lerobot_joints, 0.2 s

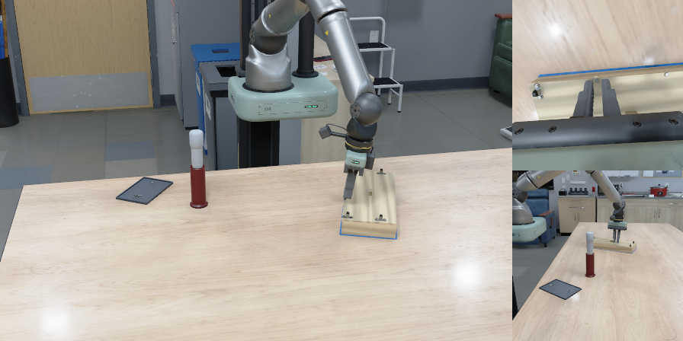R joints -7 54 7 88 -17 44 135, 598 90 66, -5 -13 -99, -93 36 1, 11. Torso joints 563. Base. Camera 2040 -420 771, -90 17 -39, 19 98 0
{"j1.pos": -7.0, "j2.pos": 54.1, "j3.pos": 7.0, "j4.pos": 87.7, "j5.pos": -17.5, "j6.pos": 44.3, "j7.pos": 135.4, "grip.pos": 10, "t1.pos": 562.6, "forward.pos": 0.0, "left.pos": 0.0, "turn_left.pos": 0.0}

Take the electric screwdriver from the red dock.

{"j1.pos": -4.9, "j2.pos": 50.0, "j3.pos": 7.2, "j4.pos": 91.1, "j5.pos": -17.5, "j6.pos": 44.7, "j7.pos": 132.3, "grip.pos": 42, "t1.pos": 562.6, "forward.pos": 0.0, "left.pos": 0.0, "turn_left.pos": 0.0}
